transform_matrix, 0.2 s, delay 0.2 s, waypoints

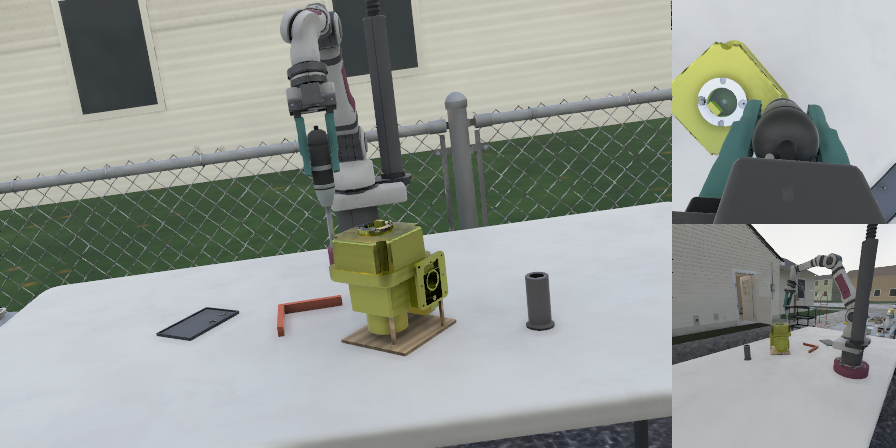R 502 -58 1081, 31 1 -95, 4 -100 0, 35. Camera 1689 -28 1258, -97 -2 -23, 2 99 -14
matrix: 0.952 0.036 0.305 0.502 0.033 -0.999 0.014 -0.058 0.306 -0.003 -0.952 1.081; gripper: 0.035

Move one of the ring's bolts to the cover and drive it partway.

matrix: 0.951 0.039 0.306 0.503 0.036 -0.999 0.015 -0.047 0.306 -0.003 -0.952 1.104; gripper: 0.025
